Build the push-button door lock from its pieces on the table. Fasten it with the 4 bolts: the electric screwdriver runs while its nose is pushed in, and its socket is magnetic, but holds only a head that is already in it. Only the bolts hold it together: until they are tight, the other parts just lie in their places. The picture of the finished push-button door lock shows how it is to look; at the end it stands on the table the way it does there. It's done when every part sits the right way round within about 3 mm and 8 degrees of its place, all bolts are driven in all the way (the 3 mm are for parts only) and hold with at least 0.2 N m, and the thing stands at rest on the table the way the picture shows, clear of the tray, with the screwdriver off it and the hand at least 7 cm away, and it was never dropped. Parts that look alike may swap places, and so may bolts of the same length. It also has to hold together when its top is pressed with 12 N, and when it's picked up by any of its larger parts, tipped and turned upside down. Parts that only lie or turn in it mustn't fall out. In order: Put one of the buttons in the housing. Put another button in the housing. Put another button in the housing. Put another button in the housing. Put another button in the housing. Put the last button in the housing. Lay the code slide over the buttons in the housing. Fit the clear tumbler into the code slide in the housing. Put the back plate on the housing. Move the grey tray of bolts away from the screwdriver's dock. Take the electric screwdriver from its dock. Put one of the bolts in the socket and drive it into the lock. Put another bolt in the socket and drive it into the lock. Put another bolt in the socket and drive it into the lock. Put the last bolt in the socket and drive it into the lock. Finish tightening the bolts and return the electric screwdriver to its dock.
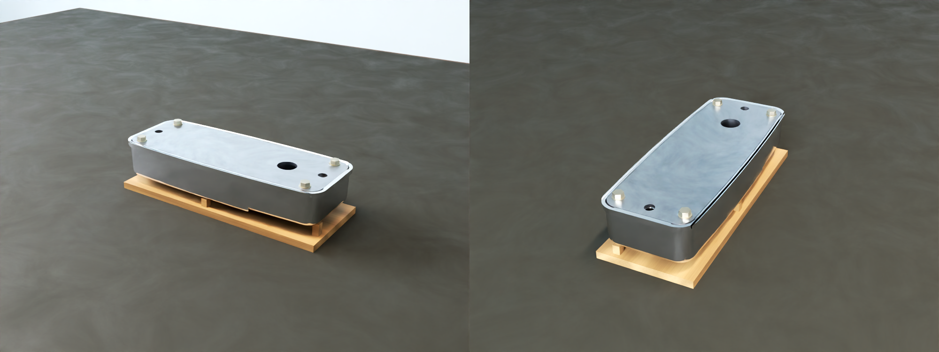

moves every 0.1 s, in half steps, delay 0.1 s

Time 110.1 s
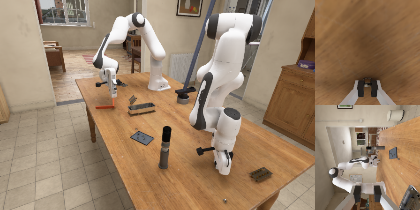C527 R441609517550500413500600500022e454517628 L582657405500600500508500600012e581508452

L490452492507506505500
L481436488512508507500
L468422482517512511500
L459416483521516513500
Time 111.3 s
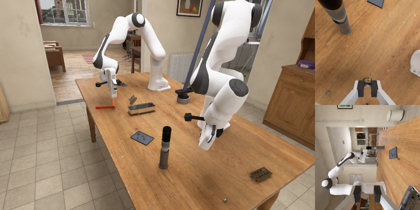C527 R441609517550500413500600500022e454517627 L557616405482593531533476591012e592495481

L422438548514510514500
L419442549514510514500
L421450554514510514500
L421454560514508514500
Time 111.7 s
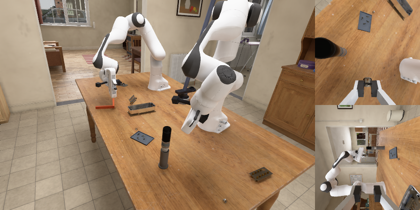C527 R441609517550500413500600500022e454517627 L541603414476588541542471586012e594494487

L424456568513508516500
L426458573513508516500
L431462577513508516500
L436466580513508516500
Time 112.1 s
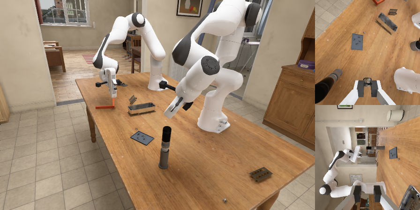C527 R441609517550500413500600500022e454517627 L523592429470580552551468580012e596494491

L440468581513508516500
L443472585513508516500
L445476590514510519500
L446480592513508521500
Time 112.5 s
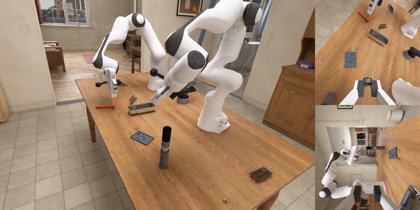C527 R441609517550500413500600500022e454517627 L510585446465572560559467574012e599494496

L443488589513508521500
L439494585515508521500
L432502580516508520500
L425506575515506521500
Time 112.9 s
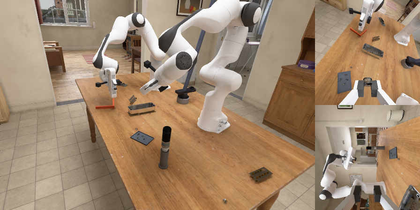C527 R441609517550500413500600500022e454517627 L500582463460562568568470567012e599494497

L419514570515506521500
L418522567515504521500
L418528566514504523500
L421532565514504523500
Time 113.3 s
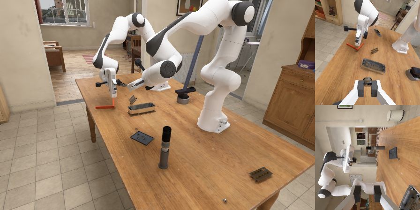C527 R441609517550500413500600501022e454517627 L482585480456547577576474559012e589494492

L422540563516504524500
L423546559515502526500
L427552556516502528500
L429556555518502529500
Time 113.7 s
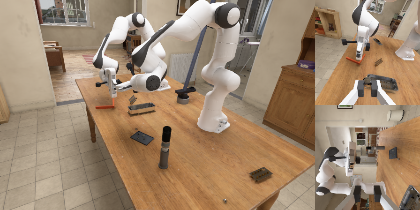C527 R441609517550500413500600501022e454517627 L465592493453530583583483554012e572498486

L436560554518502529500
L444558550517500531500
L455548546515498526500e430552471
L465536542512498518500
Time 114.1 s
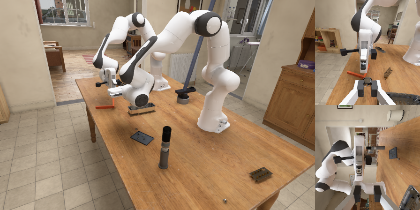C527 R441609517550501413500600501022e454517627 L451604504451509587587496550012e552508480

L475518533507498509500
R500500500 L485510526
L490504513
L498502506500500500500
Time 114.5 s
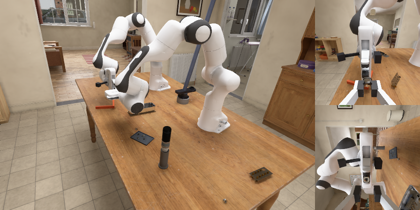C527 R441609517550500413500600501022e454517627 L446608512450500586586500550012e545514478

hold
L500500500
hold
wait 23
R502500496498500499500
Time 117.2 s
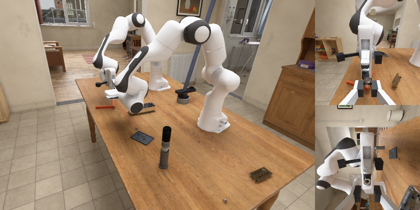C527 R441609517550500413500600500022e454517627 L445609512450500586586500550012e544514478

R508500486
R513500479
R514498478
R509500484
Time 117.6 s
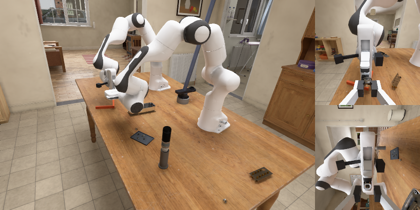C527 R443609514550499414500600500022e454517626 L445609512450500586586500550012e544514478

R506498490
hold
hold
hold
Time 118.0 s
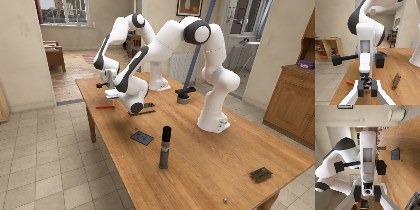C527 R444608512550500414500600500022e454518625 L445609512450500586586500550012e544514478

hold
R499502502
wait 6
R500500500498500499478
hold
hold
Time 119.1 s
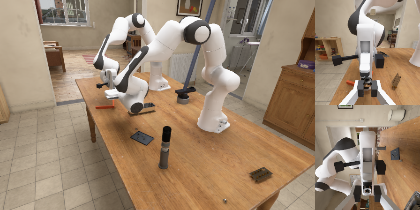C527 R444609512550499413500600499022e454518625 L445609512450500586586500550012e544514478

hold
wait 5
L500500500500500500514
L500500500500500500510
hold
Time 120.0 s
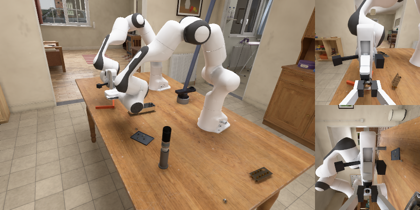C527 R444609512550499413501600499012e453518625 L445609512450500586586500550016e544514478

hold
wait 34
R497500501
R494500510502500501500 L506500490
R490502520503500503500 L513500475499500497500
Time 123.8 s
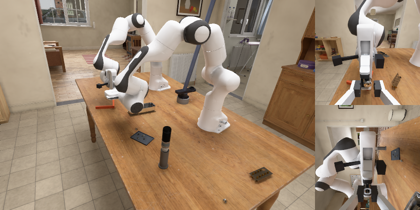C527 R444609512550499413501600499012e453518625 L445609512450500586586500550022e544514478

R488502528505500515500 L521496455498500490500
R491504533506498526500 L526490442494500482500
R501508535512494540500 L528482427491498470500
R513514531517492553500 L530474417488496460504
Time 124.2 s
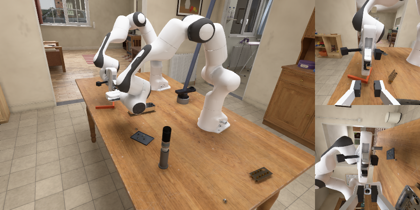C527 R442609518550506414490599502012e457514627 L450608504450505586586495551022e548511477

R532518526520488562500 L533468412486492451500
R546524526522484566500 L533466412484490446500
R558532522523480564500 L531462411482486440500
R568538518523474564500 L530462408479480437505
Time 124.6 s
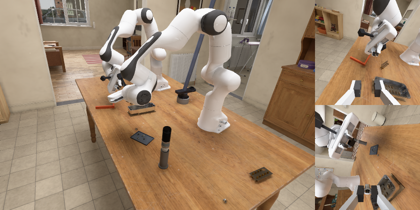C527 R447613524547538421449585511012e470506628 L456602486451530582577471557022e560503479

R577544517526470563500 L529462410476476438500
R582546517527468559500 L529464415475472440497
R583548515529464555500 L525466419473468441500
R582548512532460554500 L522466422472464443507
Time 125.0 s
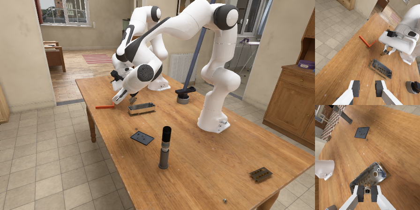C527 R462622529537570439415552509012e483501625 L463594467459562567547451574027e571498483

R576548510531458550500 L519468428470462446500
R570544510529458545500e539506464 L520472430470462453500
R559542509530460538500e548506464 L518474440470462457500
R549540507531460535500e550508462 L519476445469460461500
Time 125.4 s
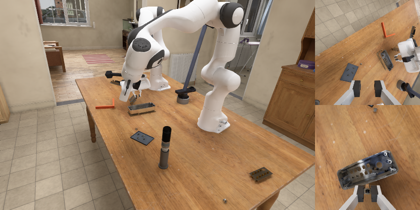C527 R478632531522592467403519488012e489502619 L468587451473586543505457590024e577496486

R538540507531460530500 L519476449467458465500
R527538507528462527500 L518476451464458466500
R517534507522472520500 L516480457467462471500
R509528504516482513500 L512484466472468478500
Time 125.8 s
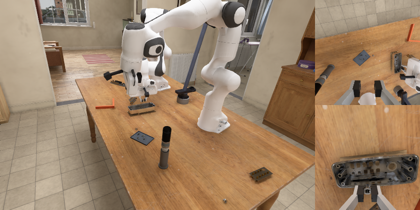C527 R486640533506600492408503462012e498505611 L472582439489598515467482593024e579496487

R504518502508490506500e514510482 L507490477480478485500
R500508500504496502500 L504496491490490492500
hold
hold
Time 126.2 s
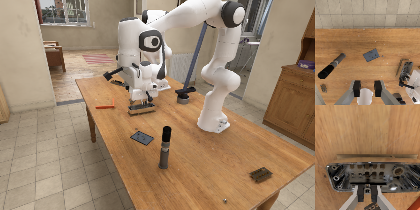C527 R487644533500600500411501454012e500507607 L474579434499600500450500587024e578496487

hold
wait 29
R502506501
R502520501
R502530501500498500500
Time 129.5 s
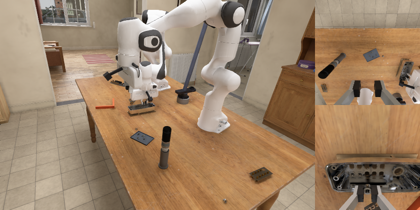C527 R487645533500600501411501454012e500507607 L474579434499600500450500587024e578496487

R502532501
R500526500
R500520500
R501512498
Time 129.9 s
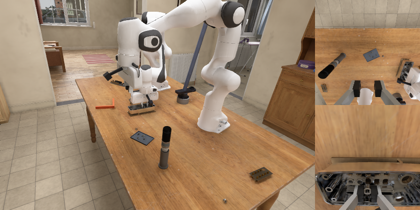C527 R487651533500600501412501453012e500510602 L474579434499600500450500587024e578496487

R501508498
R499504497
R500504500498500499500
R501504498
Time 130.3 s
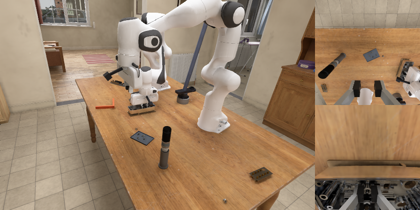C527 R487653533500600501412501453012e499512601 L474579434499600500450500587024e578496487

R500504500
hold
hold
hold
R500500500500500500514e479500504
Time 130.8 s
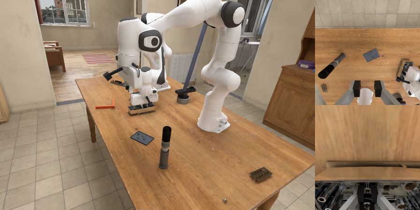C527 R487654533501600500412500453012e499512600 L474579434499600500450500587024e578496487

R500500500500500500505
hold
L500500500
R500498500
